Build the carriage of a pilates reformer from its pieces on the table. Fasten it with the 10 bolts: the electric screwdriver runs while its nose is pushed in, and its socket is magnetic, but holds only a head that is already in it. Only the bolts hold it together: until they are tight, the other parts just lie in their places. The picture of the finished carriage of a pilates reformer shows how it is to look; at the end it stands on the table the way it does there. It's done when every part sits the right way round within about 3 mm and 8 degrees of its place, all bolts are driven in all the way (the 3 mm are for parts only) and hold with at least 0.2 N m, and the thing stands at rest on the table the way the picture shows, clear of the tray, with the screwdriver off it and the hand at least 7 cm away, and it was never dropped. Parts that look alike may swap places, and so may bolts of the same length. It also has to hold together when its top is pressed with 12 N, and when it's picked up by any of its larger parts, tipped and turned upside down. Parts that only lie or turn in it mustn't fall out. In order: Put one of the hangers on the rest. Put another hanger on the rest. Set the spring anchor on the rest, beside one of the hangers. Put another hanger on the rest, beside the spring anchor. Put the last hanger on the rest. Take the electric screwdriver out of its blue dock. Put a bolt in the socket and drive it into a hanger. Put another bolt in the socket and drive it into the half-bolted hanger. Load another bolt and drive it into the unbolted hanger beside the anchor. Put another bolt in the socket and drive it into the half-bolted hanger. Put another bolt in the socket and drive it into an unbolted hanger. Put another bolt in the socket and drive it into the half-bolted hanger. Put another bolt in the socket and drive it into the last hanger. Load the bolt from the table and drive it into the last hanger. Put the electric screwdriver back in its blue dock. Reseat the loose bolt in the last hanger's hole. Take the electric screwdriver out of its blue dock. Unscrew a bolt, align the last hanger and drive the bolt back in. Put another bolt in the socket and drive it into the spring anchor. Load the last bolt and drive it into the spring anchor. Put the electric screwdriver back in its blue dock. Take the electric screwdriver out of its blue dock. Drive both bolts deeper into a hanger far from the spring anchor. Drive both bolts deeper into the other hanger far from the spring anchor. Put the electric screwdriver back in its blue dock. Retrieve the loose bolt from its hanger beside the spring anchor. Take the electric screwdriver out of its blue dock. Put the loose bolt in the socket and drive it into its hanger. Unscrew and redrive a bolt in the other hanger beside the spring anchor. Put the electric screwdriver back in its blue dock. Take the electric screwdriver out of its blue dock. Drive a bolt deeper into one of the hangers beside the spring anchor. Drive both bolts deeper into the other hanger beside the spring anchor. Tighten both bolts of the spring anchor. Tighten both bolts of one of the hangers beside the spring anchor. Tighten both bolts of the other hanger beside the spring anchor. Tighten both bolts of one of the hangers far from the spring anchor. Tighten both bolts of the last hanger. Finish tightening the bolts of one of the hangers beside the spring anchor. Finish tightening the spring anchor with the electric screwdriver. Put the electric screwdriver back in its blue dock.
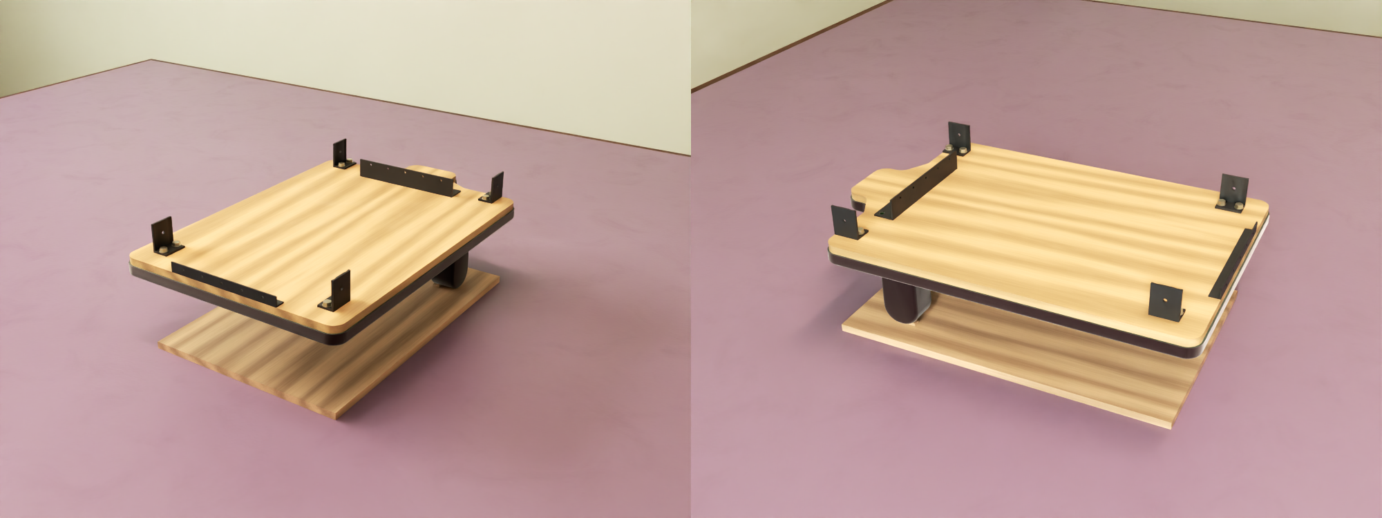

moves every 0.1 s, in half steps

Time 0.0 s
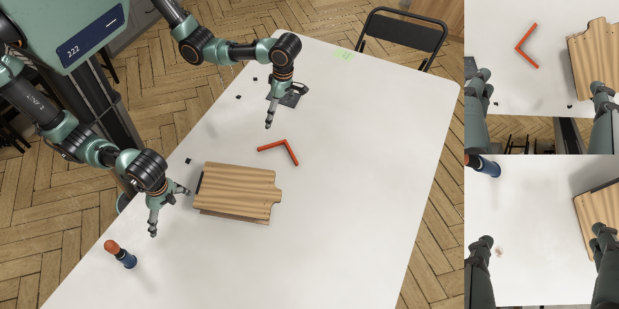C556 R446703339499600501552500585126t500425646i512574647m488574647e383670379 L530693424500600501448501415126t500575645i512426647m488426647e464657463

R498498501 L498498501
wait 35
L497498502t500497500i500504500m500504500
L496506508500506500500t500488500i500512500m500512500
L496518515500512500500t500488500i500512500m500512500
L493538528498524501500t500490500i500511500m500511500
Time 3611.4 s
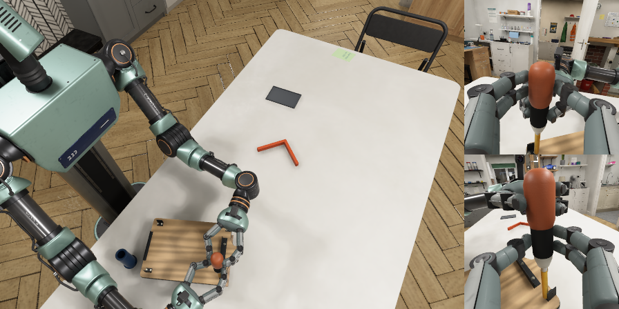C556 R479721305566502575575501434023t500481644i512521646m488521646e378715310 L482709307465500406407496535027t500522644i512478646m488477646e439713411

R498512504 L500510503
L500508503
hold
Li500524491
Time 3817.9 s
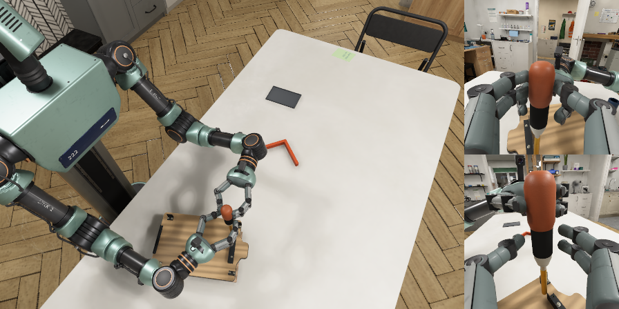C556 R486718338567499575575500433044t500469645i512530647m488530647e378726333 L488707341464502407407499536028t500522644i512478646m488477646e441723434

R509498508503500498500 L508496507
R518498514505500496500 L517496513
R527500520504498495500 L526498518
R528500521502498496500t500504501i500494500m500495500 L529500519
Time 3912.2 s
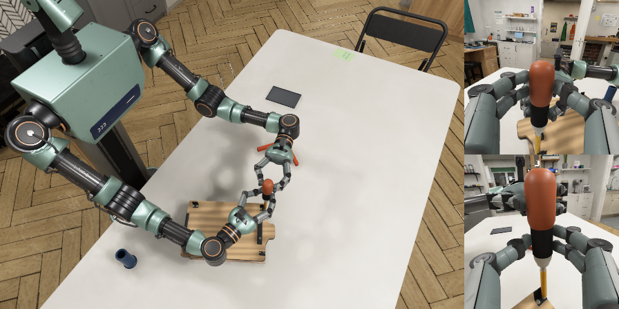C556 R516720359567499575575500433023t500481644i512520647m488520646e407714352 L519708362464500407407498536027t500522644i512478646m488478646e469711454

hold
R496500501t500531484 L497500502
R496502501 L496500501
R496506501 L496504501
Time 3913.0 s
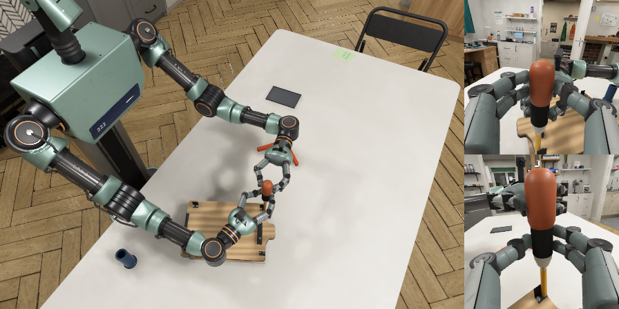C556 R516722359566498575575500433023t500481644i512521647m488520646e407714352 L519710362464500407407498536027t500522644i512478646m488478646e469711454

Ri500471487m500473488 Lm500524491
L497504500
hold
R498502501
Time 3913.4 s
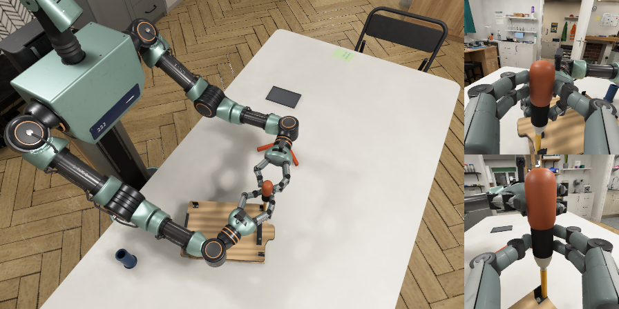C556 R516723359566499575575500434023t500481644i512521647m488520646e407713352 L519711362465500406406498535027t500522644i512478646m488478646e469712454

R498500501t500530484 L497500500
R498496501 L497494500
R498490501 L497490500
R498490501 L498488501
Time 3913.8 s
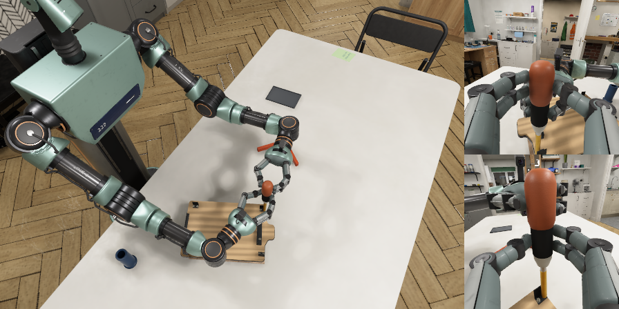C556 R516722359567499575575501433023t500481644i512520647m488520646e407714352 L519710362465500407407498535027t500522644i512478646m488478646e469712454

R498490501 L498488501
hold
hold
hold
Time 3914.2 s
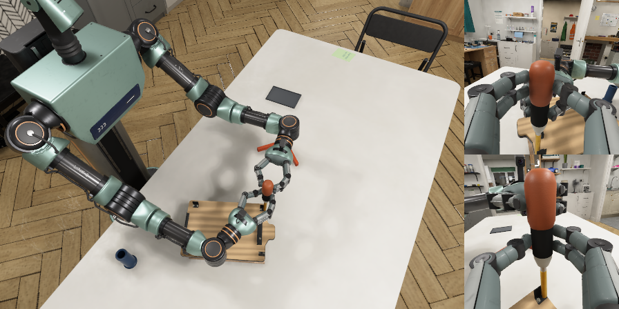C556 R516722359567499575575500433023t500481644i512520647m488520646e407714352 L519709362464500407407498536027t500522644i512478646m488478646e469712454

hold
hold
hold
hold
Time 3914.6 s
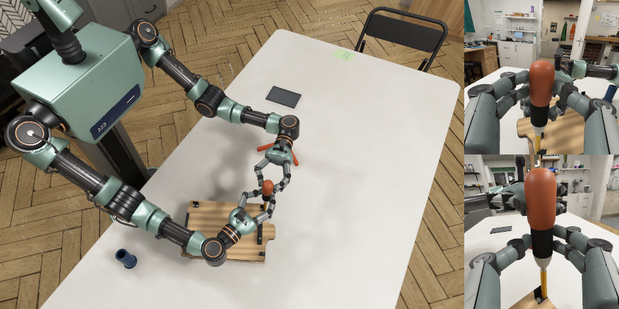C556 R516722359567499575575500433023t500481644i512520647m488520646e407714352 L519709362464500407407498536027t500522644i512478646m488478646e469711454

Rt500529485i500473488m500474489
R498496501500494500500t500515495i500486496m500487496 L496496501500496500500
R498496501500488500500t500499500i500500501m500500501 L494494502500490500500
R498494501500488500500t500498500i500502500m500502500 L494494502500488500500
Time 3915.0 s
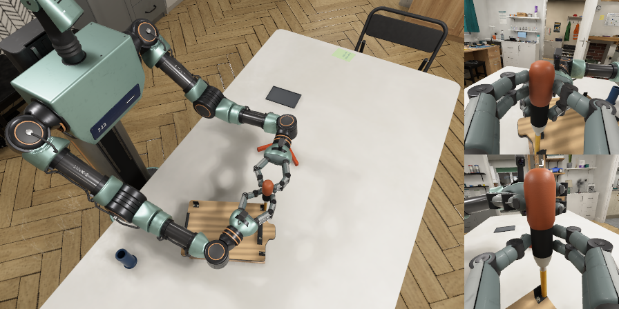C556 R516722359563499578578501437026t500479645i512521647m488521647e409711350 L519709362469501405405498531027t500521644i512478646m488478646e467714455

Rt500498500i500503500m500503500 L496494501t500470485
R497494502t500497499i500504499m500504499
Rt500492500i500508500m500507500 L498494501
R496494501 L498494501
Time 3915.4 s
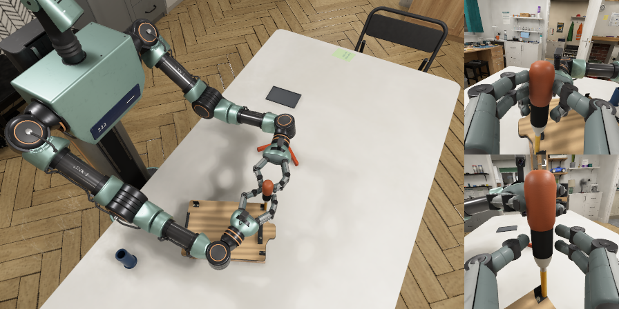C556 R517721359562499579579501438037t500473645i512527647m488526646e410709349 L519709362470501405405498530027t500521644i512478646m488478646e466715455

Rt500494501m500505500 L498492501
R496494501i500502500 Li500525489
R496494501 L496490501
R494492502 L496490501
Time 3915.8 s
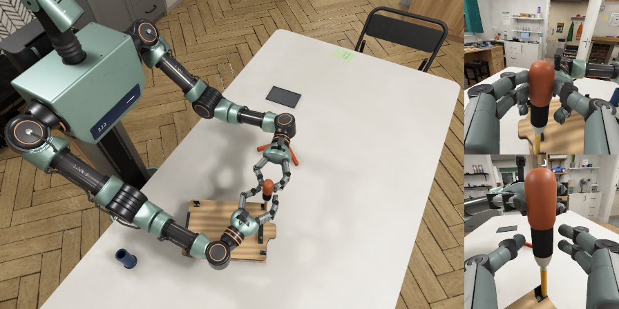C556 R516720359562499579579501438044t500469645i512530647m488530646e410709349 L519708362470500405405498530027t500521644i512478646m488478646e466715455

R495492504 L496494501
R497492502500502500500 L498494501500502500500
R497492502499506498500 L498490501500506500500
R497492502499508498500 L498488501499508498500
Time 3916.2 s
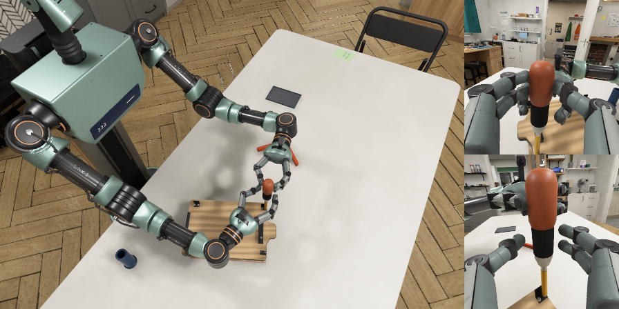C556 R516720359564499577577500436044t500469645i512530647m488530646e409711350 L519707362468501405405498532027t500521644i512478646m488478646e467714455

R495492504500508500500 L497490500499508498500m500525490
R497492502500506500500 L498492501500506500500
hold
hold
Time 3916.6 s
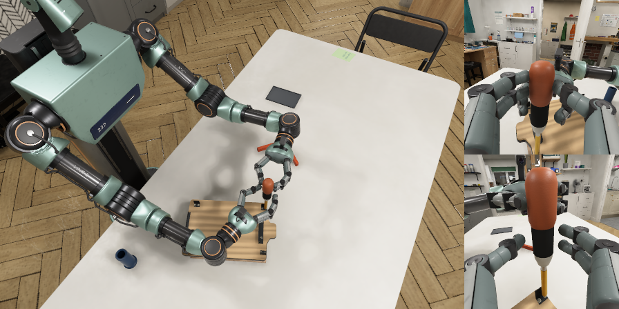C556 R516719359566499575575500434044t500469645i512530647m488530646e407714352 L519706362464500407407498536027t500521644i512478646m488478646e469711454

hold
R496496501 L496496501
hold
hold
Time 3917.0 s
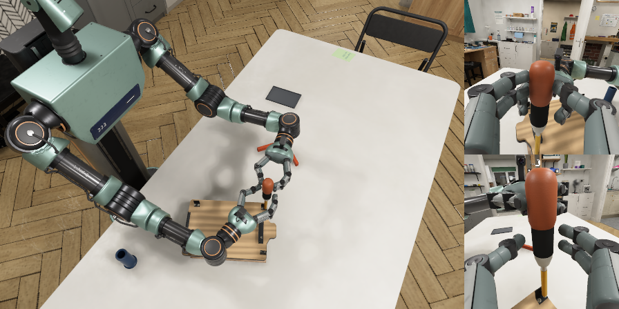C556 R516719359566499575575500434044t500469645i512530647m488530646e407714352 L519706362465501407407498535027t500521644i512478646m488478646e469711454

hold
hold
hold
hold
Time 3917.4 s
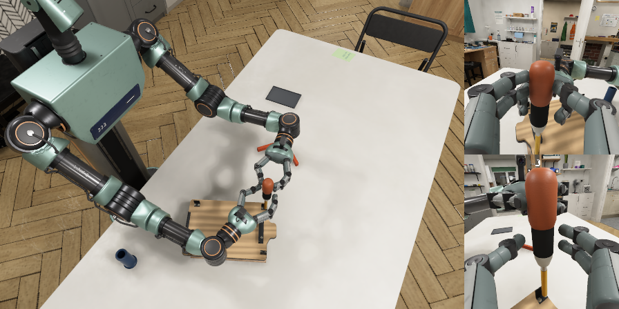C556 R516719359566499575575500434044t500469645i512530647m488530646e407714352 L519706362465501407407498535027t500521644i512478646m488478646e469711454

hold
hold
hold
hold
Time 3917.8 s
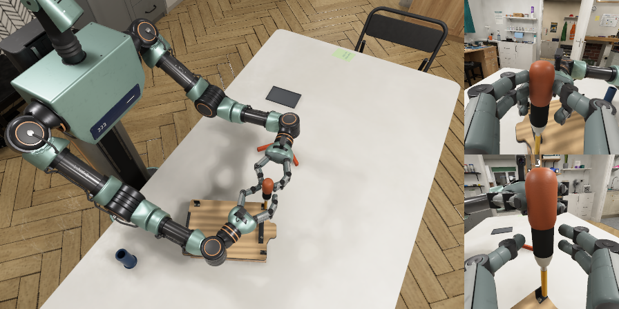C556 R516719359566499575575500434044t500469645i512530647m488530646e407714352 L519706362465500407407498535027t500521644i512478646m488478646e469711454

hold
hold
hold
hold
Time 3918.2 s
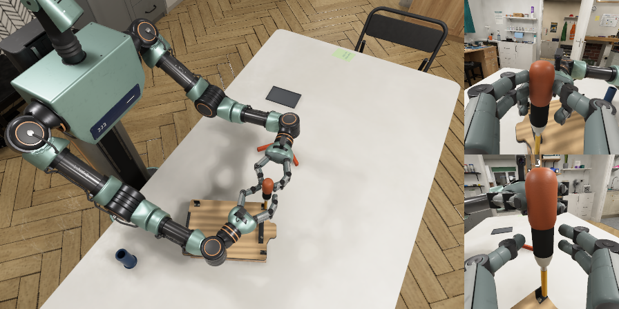C556 R516719359566499575575500434044t500469645i512530647m488530646e407714352 L519706362465500407407498535027t500521644i512478646m488478646e469711454

hold
hold
hold
hold
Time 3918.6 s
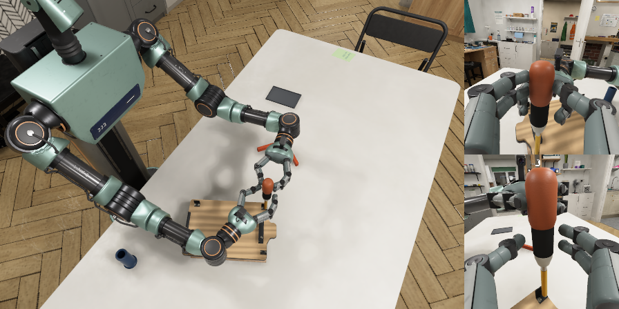C556 R516719359566499575575500434044t500469645i512530647m488530646e407714352 L519706362465500407407498535027t500521644i512478646m488478646e469711454

hold
hold
hold
hold
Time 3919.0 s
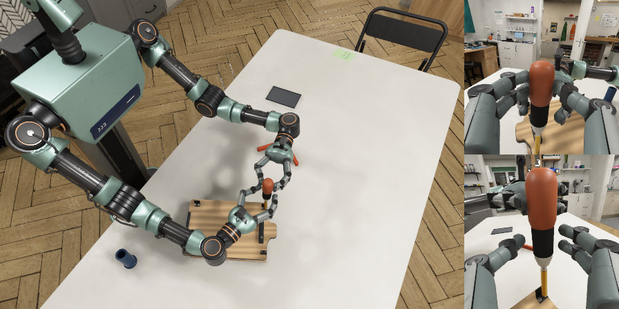C556 R516719359566499575575500434044t500469645i512530647m488530646e407714352 L519706362465500407407498535027t500521644i512478646m488478646e469711454

hold
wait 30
R494498502 L494496502
R490498503502500499500 L490498503
R486500505 L485500503
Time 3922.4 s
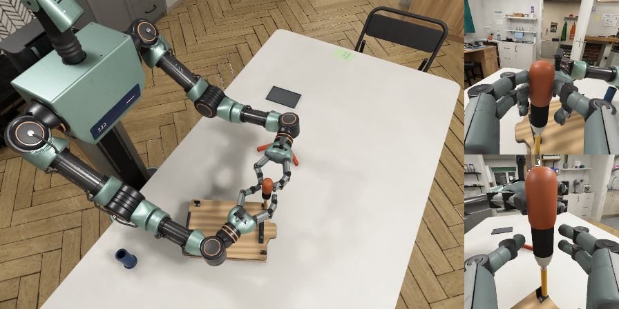C556 R516719359566499575575500434044t500469645i512530647m488530646e406715352 L518706362465501406407498535027t500521644i512478646m488478646e468712454

R485500506503500500500 L484500505
R488500504 L486500505
R492500503 L492500503
L496500501
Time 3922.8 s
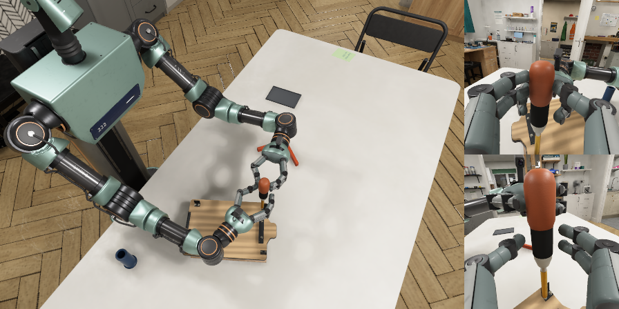C556 R514719360566498575575501434044t500469645i512530647m488530646e404716353 L516707363465501406406498535027t500521644i512478646m488478646e467714455

R497502502 L496502501
R497504502 L496502501
R497504502t500501500i500497499m500499500 L497502502
R497502502t500505500i500494499m500495500 L497502502
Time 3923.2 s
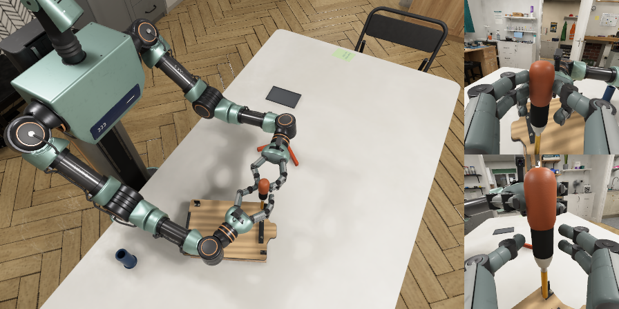C556 R514721360566498575575501434044t500469645i512530647m488530646e404717353 L516708363465500406407498535027t500521644i512478646m488478646e466714455

R497500502
Rt500505500i500495500m500495500 L498500501
Rt500505500i500496500m500496500
Rt500505500i500496500m500496500
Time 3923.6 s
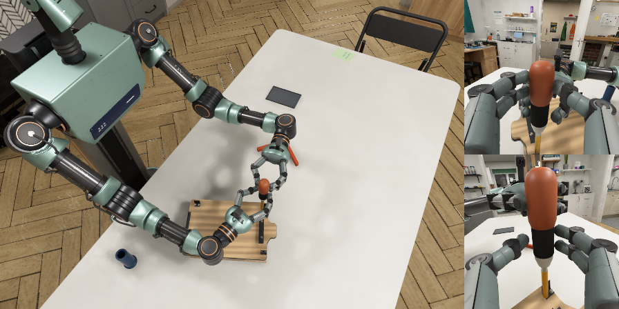C556 R514721360566498575575501434032t500475645i512524646m488524646e404717353 L516708363464500407407498536027t500521644i512478646m488478646e467714455

Rt500505500i500501500m500496500
Rt500505500i500501500m500495500
Rt500505500m500501500
Rt500508497i500492498m500493498
Rt500520491i500482495m500483494
